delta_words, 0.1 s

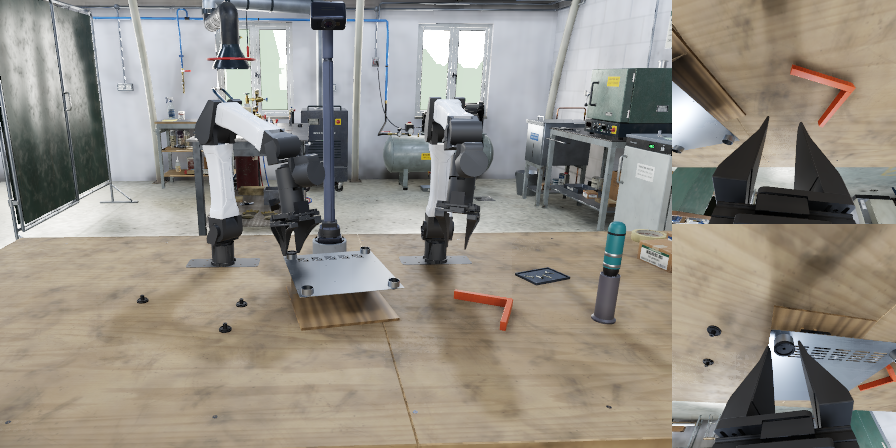R -109 401 1196, 15 96 -22, 82 0 58, 36. L 275 361 1125, -11 96 -24, 94 2 -34, 38. Camera 502, 0 27 96, 100 0 0

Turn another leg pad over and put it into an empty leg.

R left 2 up 11 away 1 tipaway 0 L right 0 tipaway 0 close 1
